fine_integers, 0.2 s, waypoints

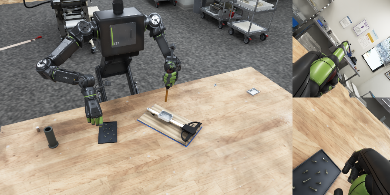R 534 -280 73, 0 0 -100, 100 0 0, 19, tips 17 24 107, 17 71 108, 6 44 74, -10 40 66, -21 39 59. L 586 26 313, 34 -93 10, -94 -35 -4, 0, tips 67 -95 80, 22 -42 79, 5 -37 74, -11 -35 72, -29 -49 77. Base. Camera 1404 -378 907, -73 30 -62, 37 93 1
53444,-28017,7314,22160,22247,-60,1863,1686,2353,10711,1676,7065,10793,605,4367,7444,-975,3996,6577,-2110,3927,5935,58578,2582,31337,13613,-9963,15532,0,6745,-9462,7954,2168,-4223,7902,460,-3701,7391,-1148,-3528,7190,-2891,-4860,7692,0,0,0

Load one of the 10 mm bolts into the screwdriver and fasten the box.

53416,-28015,7265,22097,22274,-51,828,1762,2989,10626,1800,6238,10793,603,4375,7444,-977,3996,6589,-2113,3968,5902,57511,3697,31087,13575,-10012,15477,0,6461,-9595,8003,2177,-4162,7529,465,-3830,7025,-1149,-3544,6808,-2901,-4829,7553,-3,8,6
